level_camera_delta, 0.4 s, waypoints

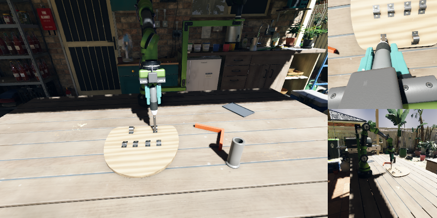R -46 251 550, 2 99 -15, -99 0 -14, 32. Camera 422, -1 47 88, 100 2 0

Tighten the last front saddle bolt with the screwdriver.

R499504501500500500469
